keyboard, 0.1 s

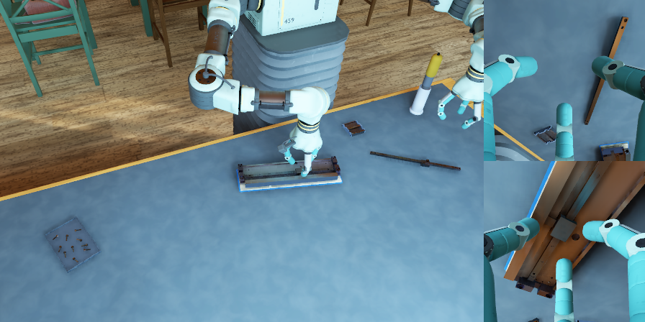R 180 929 852, -1 100 0, -10 0 99, 46, tips 0 -36 148, 25 14 147, -25 14 147. L 659 847 971, 0 100 0, 36 0 -93, 59, tips 0 38 146, 33 -19 147, -32 -19 147. Base. Camera 986, 0 73 68, 100 0 0

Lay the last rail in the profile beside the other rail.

R> r3 z4 thumb 0 2 -1
